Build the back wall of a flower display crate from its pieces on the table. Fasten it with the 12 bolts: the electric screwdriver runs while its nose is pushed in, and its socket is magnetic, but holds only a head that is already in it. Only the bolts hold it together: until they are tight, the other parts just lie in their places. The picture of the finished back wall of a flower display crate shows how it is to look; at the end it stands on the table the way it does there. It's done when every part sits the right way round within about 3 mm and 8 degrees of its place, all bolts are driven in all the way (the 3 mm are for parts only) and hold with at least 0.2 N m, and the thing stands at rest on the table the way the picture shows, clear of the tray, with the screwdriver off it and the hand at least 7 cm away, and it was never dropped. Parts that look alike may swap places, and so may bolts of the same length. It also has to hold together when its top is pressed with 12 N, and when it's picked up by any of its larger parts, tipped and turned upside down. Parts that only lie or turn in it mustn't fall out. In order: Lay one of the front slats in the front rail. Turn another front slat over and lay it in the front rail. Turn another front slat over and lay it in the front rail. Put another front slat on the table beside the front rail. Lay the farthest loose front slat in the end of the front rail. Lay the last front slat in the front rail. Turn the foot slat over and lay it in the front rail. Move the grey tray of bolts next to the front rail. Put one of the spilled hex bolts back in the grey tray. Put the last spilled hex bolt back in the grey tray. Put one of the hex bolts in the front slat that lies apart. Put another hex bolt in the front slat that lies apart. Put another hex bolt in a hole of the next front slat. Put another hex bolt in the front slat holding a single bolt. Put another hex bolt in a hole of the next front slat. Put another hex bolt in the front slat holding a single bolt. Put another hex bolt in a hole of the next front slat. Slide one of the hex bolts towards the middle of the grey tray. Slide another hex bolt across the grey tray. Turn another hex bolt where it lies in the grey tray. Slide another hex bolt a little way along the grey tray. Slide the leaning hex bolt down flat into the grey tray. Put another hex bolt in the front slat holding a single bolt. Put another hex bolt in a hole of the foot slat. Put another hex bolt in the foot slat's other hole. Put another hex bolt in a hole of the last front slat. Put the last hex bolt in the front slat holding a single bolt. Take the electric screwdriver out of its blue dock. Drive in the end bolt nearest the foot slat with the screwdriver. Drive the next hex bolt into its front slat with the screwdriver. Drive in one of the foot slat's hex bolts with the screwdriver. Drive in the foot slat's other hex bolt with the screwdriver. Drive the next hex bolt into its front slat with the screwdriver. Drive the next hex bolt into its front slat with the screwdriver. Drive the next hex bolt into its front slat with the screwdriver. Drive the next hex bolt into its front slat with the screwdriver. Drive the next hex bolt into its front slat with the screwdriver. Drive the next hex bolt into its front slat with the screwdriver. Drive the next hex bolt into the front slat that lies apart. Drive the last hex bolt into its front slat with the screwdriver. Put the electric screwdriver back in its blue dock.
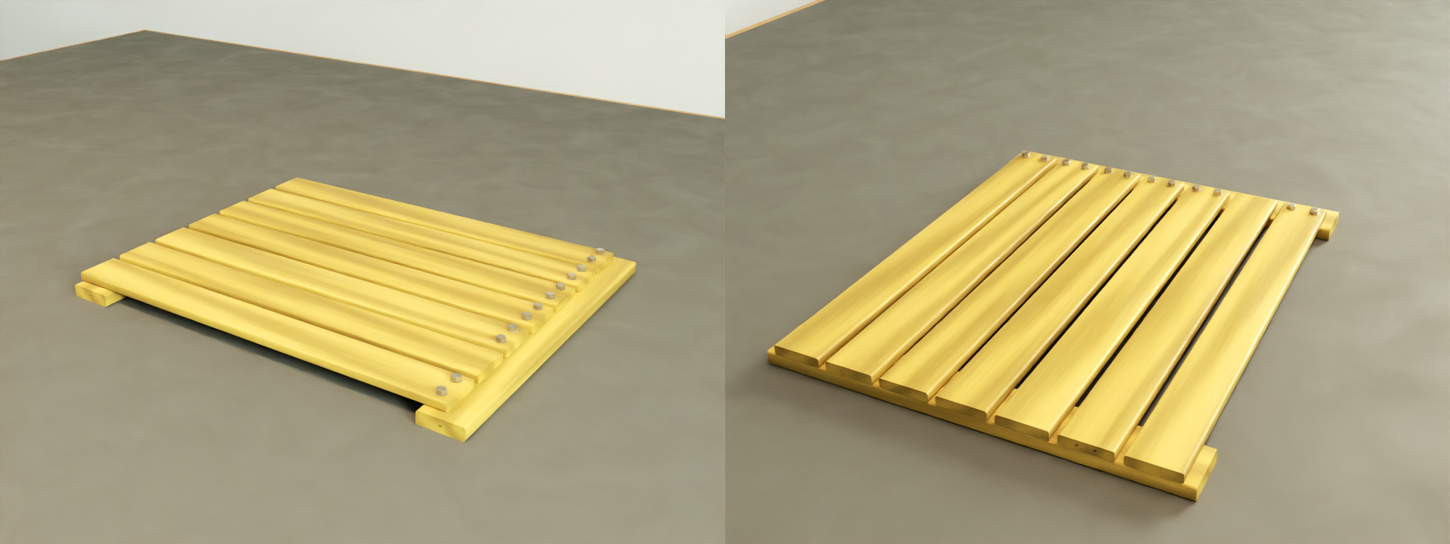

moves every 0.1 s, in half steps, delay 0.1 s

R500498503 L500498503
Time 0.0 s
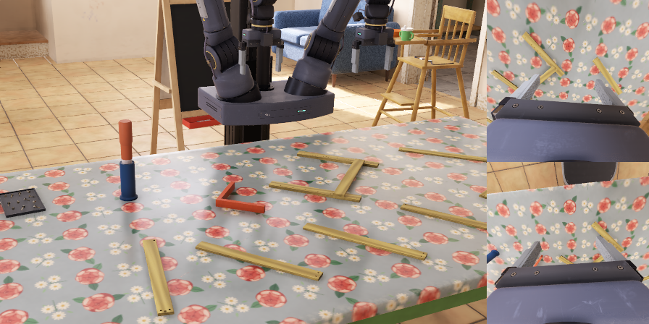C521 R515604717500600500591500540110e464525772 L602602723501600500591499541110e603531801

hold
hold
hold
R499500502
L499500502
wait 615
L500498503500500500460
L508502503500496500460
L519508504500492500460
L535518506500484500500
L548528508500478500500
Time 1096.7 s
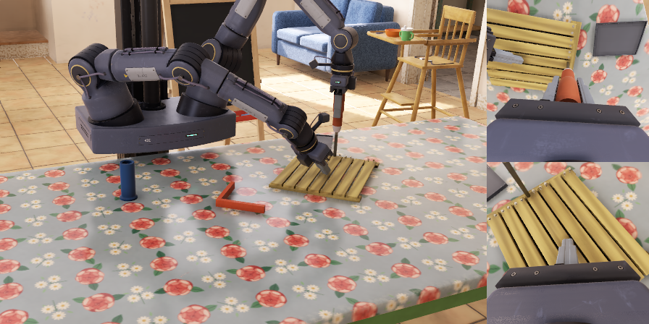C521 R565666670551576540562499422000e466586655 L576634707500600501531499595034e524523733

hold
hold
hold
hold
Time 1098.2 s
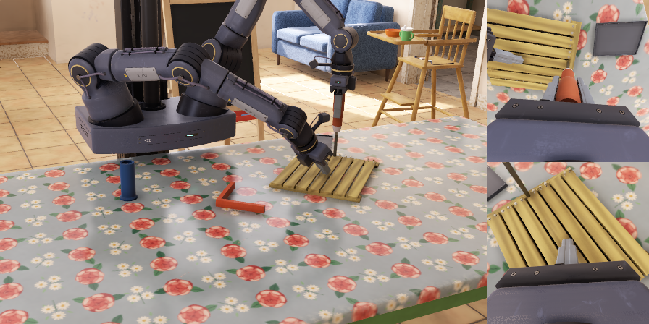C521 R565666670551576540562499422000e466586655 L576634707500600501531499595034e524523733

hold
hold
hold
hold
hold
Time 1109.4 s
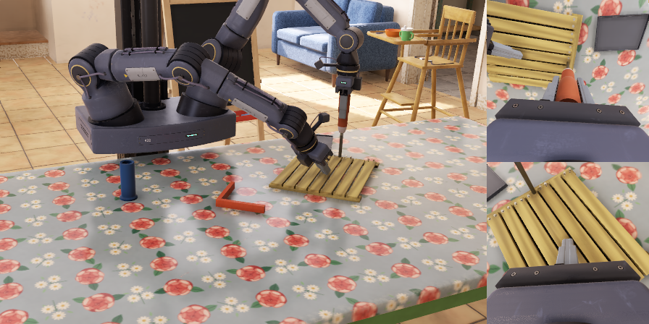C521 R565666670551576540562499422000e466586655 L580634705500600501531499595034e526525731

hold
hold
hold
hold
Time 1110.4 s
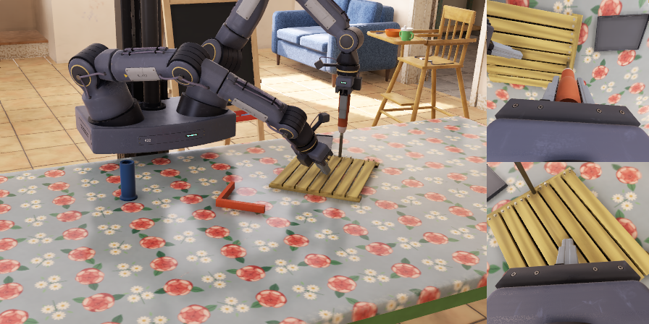C521 R565666670551576540562499422000e466586655 L580634705500600501531499595034e526525731

hold
hold
hold
hold
hold
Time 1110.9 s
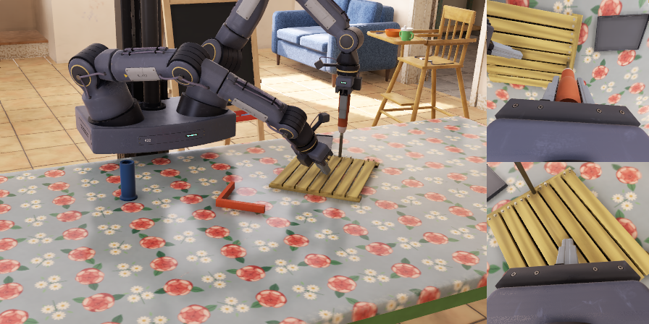C521 R565666670551576540562499422000e466586655 L580634705500600501531499595034e526525731

hold
hold
hold
hold
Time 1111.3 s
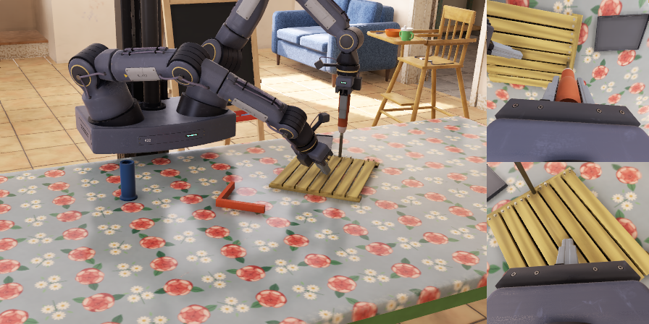C521 R565666670551576540562499422000e466586655 L580634705500600501531499595034e526525731

hold
L497502500
L497492500
L500480500
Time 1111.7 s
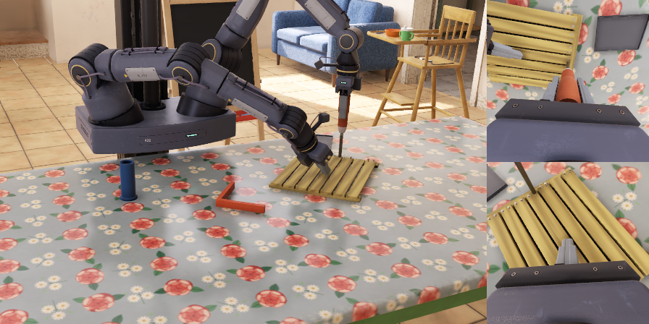C521 R565666670551576540562499422000e466586655 L580634705500600501531499595034e526525731

L505474496
R494506501 L516476492
L522488491
L516498495
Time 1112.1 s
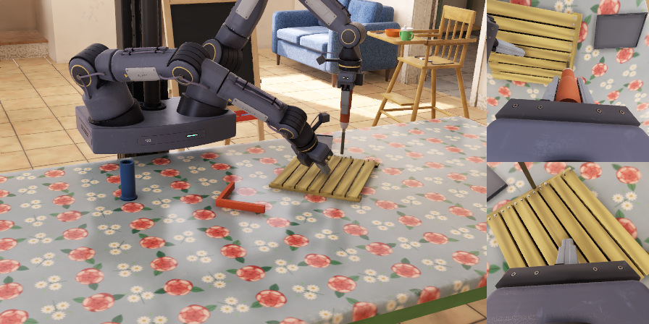C521 R565666670551576540562500422000e466585655 L582630704500600501531499595034e525524732

R494508501 L507502498
hold
hold
hold
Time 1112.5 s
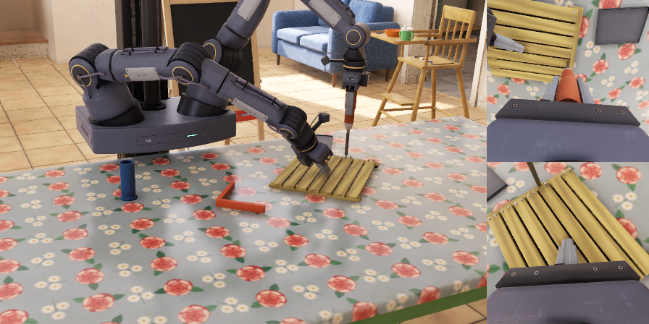C521 R565666670551576540562500422000e466585655 L584631703500600501531499595034e527525730

hold
hold
hold
L499498502
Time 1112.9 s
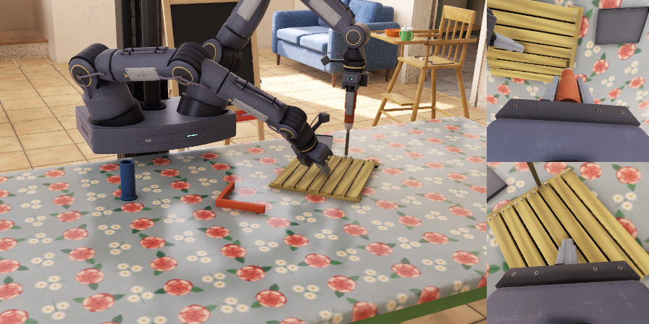C521 R565666670551576540562500422000e466585655 L584631703500600501531499595034e527525730

L499502502
L497508500
L497510500
L497512500
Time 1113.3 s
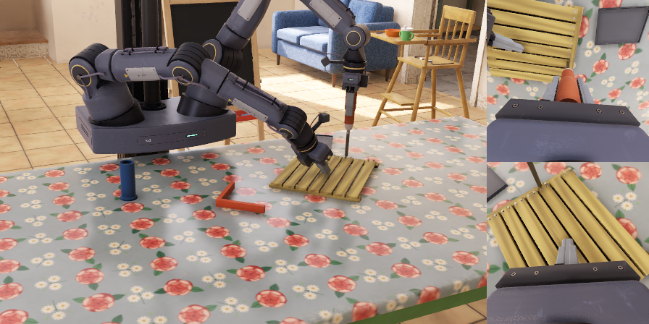C521 R565666670551576540562500422000e466585655 L584632703500600501531499595034e527525730

L497512500
hold
hold
L496508502
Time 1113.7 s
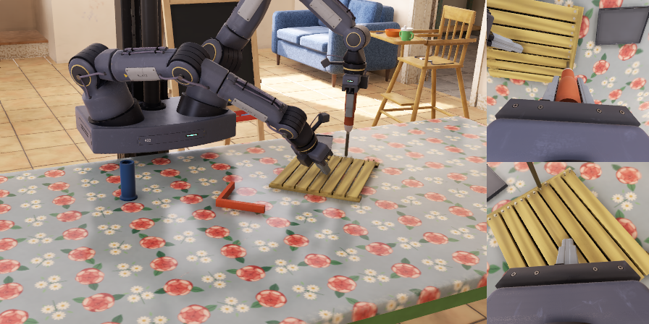C521 R565666670551576540562499422000e466585655 L584632703500600501531499595034e528526729

hold
L496508502
hold
L497508500
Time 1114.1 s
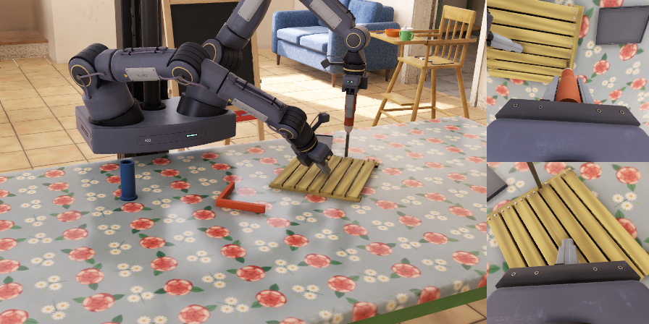C521 R565666670551576540562499422000e466585655 L584633704500600501531499595034e528526729

L497508500
hold
L496510502
hold
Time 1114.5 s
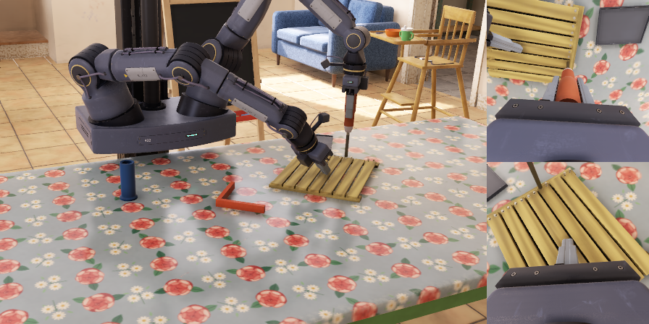C521 R565666670551576540562499422000e466586655 L584633703500600501531499595034e528526729

hold
R496510502500500503500
hold
R494508501
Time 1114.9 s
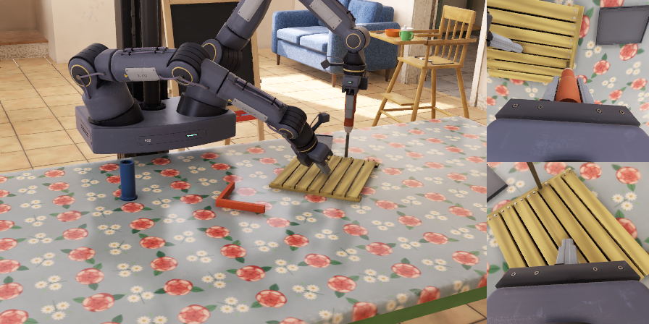C521 R565666670551576540562500422000e466586655 L584633703500600501531499595034e528526729

hold
hold
hold
R494508501499500502500
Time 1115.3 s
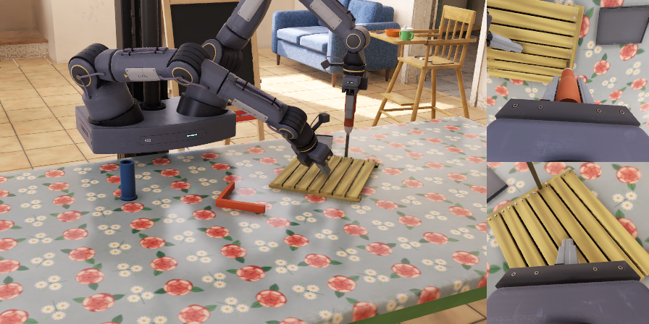C521 R565666670551576540562500422000e466586655 L584633703500600501531499595034e528526729

hold
L497508500
hold
L497510500
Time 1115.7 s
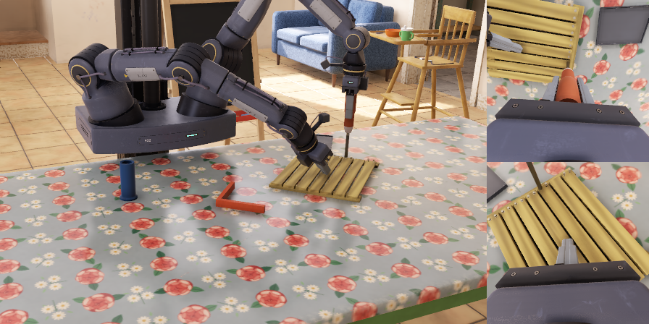C521 R565666670551576540562500421000e466586655 L584634703500600501531499595034e529526729

hold
hold
L496508502
hold
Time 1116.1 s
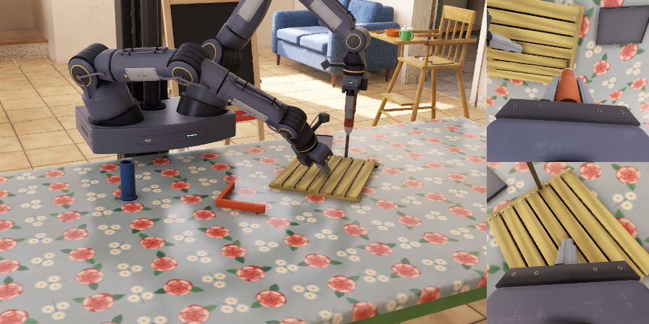C521 R565666670551576540562500421000e466586655 L584634703500600501531499595034e529526729

hold
L497510500
hold
hold
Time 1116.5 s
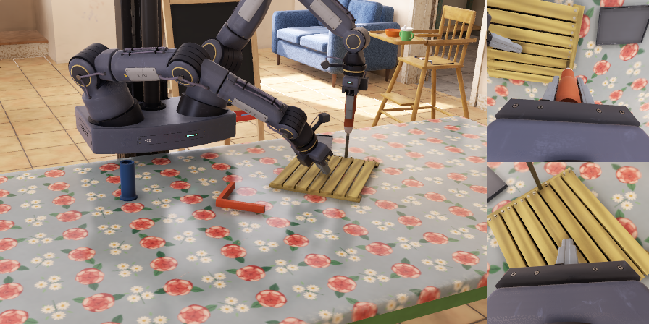C521 R565666670551576540562500421000e466586655 L584634703500600501531499595034e529526729

hold
hold
hold
hold
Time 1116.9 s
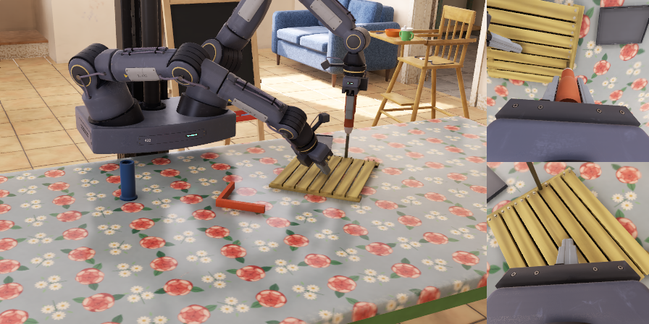C521 R565666670551576540562500421000e466586655 L584634703500600501531499595034e529526728

hold
hold
L496510502
hold
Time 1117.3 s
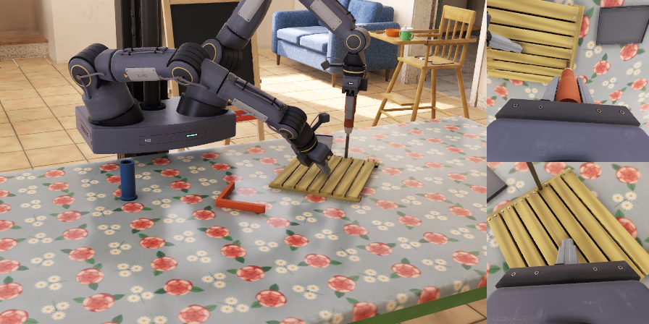C521 R565666670551576540562500421000e466586655 L584634703500600501531499595034e529526728

hold
hold
hold
hold
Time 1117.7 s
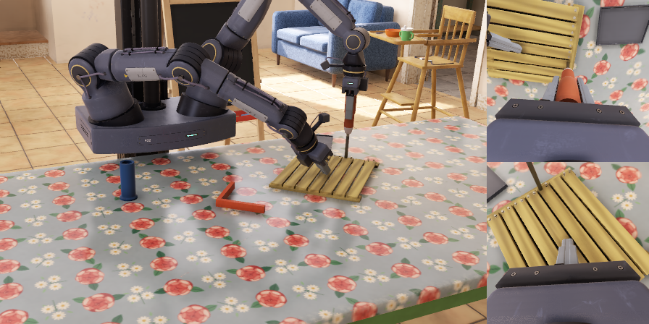C521 R565666670551576540562500421000e466586655 L584634704500600501531499595034e529526729

hold
hold
L497508500500502500500
hold
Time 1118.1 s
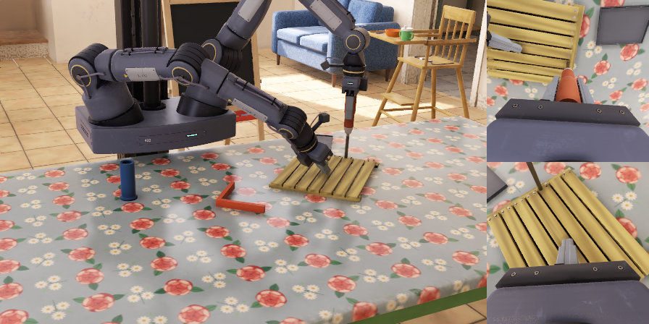C521 R565666670551576540562500421000e466586655 L584634704500600501531499595034e529526729

hold
hold
hold
hold
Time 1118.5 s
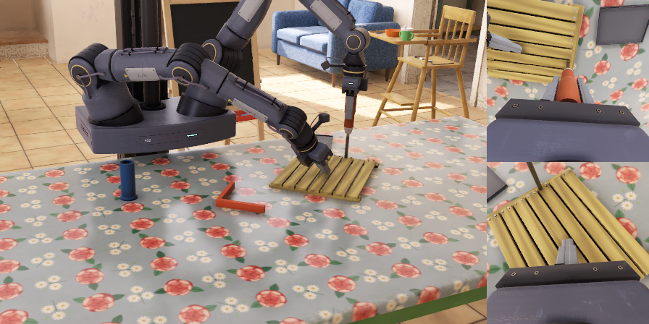C521 R565666670551576540562500421000e466586655 L584634704500600501531499595034e529526729

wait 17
L496502502
L498496503
L500484500
L503474500
L511474495
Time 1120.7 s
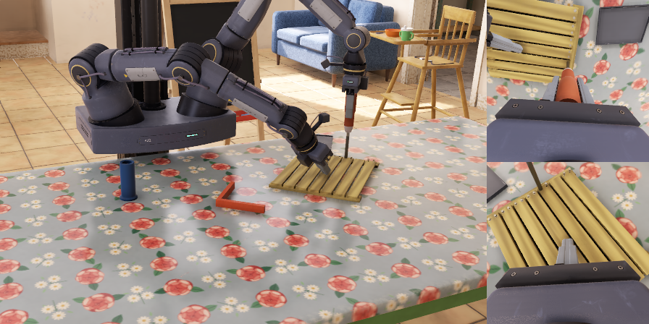C521 R565666670551576540562500421000e466585655 L584633704500600500532500595034e528526729

L517484490
L514496491
L508500496
hold
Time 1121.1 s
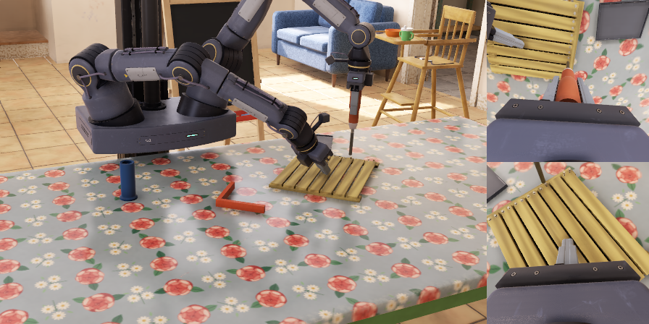C521 R565666670551576540562500421000e466585655 L588630702500600501532499595034e529526728

hold
hold
hold
hold
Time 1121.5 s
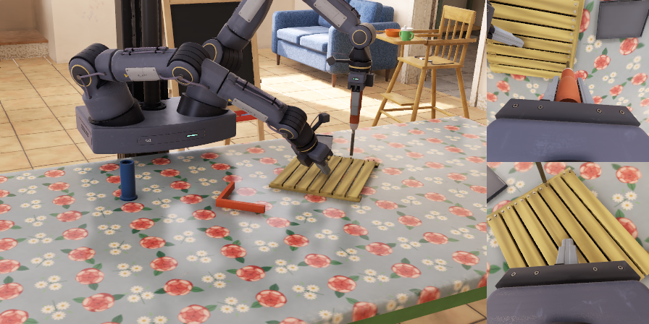C521 R565666670551576540562500421000e466585655 L588630702500600501532499595034e529527728

hold
L498498499
L498502499
L497508500
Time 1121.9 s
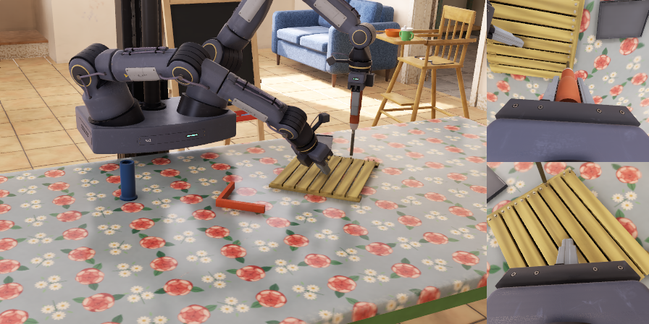C521 R565666670551576540562500421000e466585655 L588630702500600501532499595034e529527728

L498510503
L499512502
L497514500
hold
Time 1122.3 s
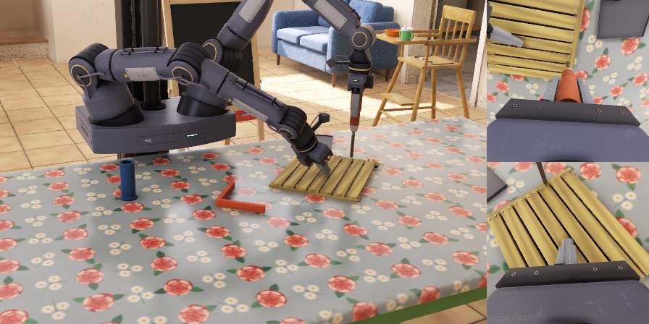C521 R565666670551576540562500421000e466585655 L588632702500600501532500595034e530527727

L498508503
hold
hold
R496510502
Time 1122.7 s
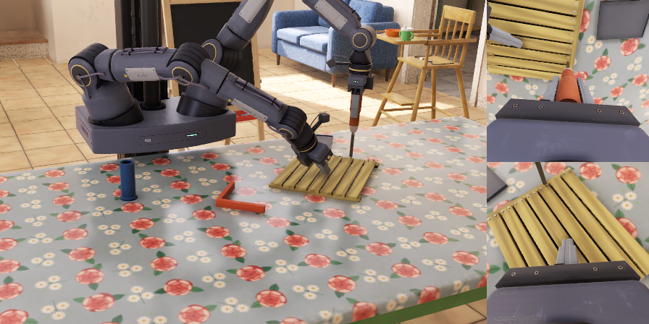C521 R565666670551576540562500421000e466586655 L588632702500600501532499595034e530528727

hold
R496508502 L497506500
L497508500
L497508500
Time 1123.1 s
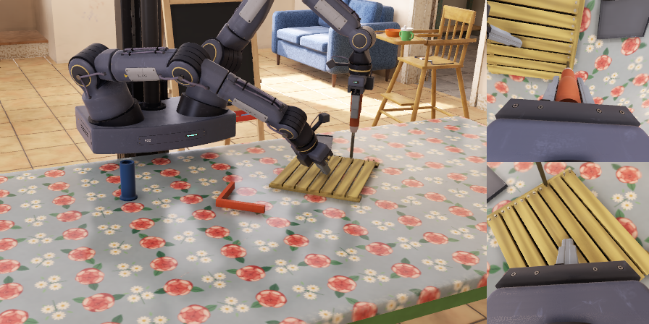C521 R565666670551576540562500421000e466586655 L588633702500600501532499595034e531528727

L497508500
hold
hold
L496508502
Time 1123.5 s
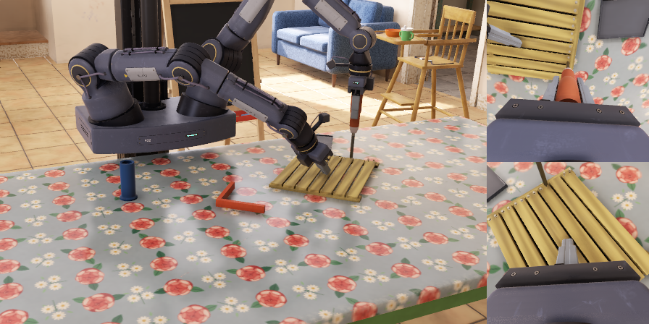C521 R565666670551576540562500421000e466586655 L588633702500600501532499595034e531528727

hold
hold
hold
hold
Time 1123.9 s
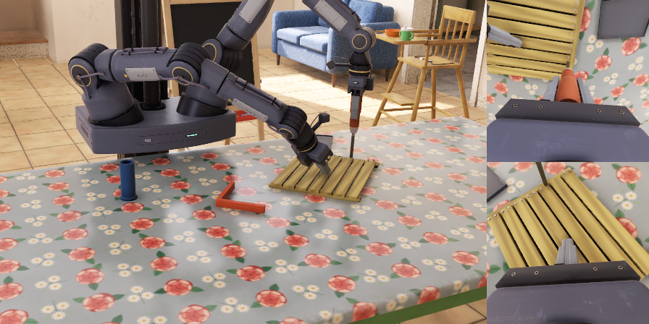C521 R565666670551576540562500421000e466586655 L588633702500600501532499595034e531528727

L497508500
hold
L497510500
hold
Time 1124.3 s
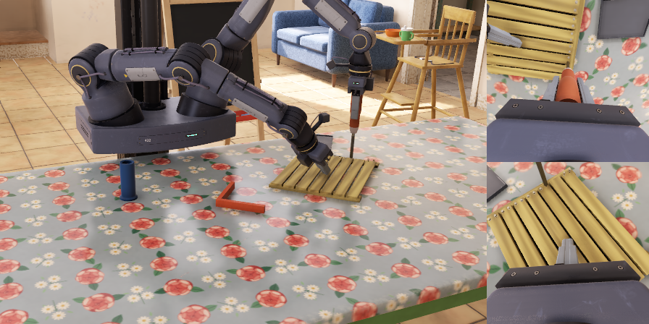C521 R565666670551576540562500421000e466586655 L588633702500600501532499595034e531528727

hold
hold
hold
hold
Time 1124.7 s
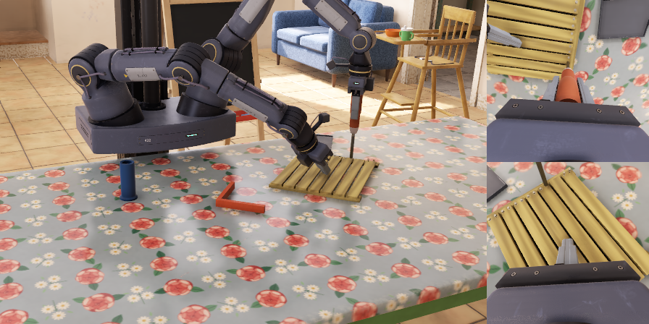C521 R565666670551576540562500421000e466586655 L588634702500600501532499595034e531528726

hold
L496510502
hold
hold
